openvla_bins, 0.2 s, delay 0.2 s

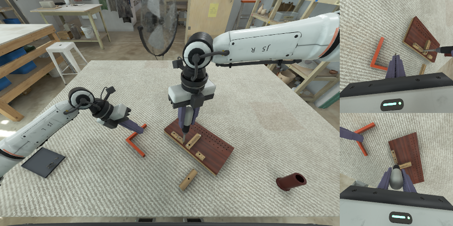R 64 36 457, 0 67 74, 94 -26 23, 34. L -137 80 553, 53 49 69, 85 -25 -47, 2. Base. Head 0 48. Camera 555, 0 -67 -74

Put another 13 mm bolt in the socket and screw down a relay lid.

128 128 128 128 128 128 1 163 122 130 162 159 156 0 128 128 128 128 128
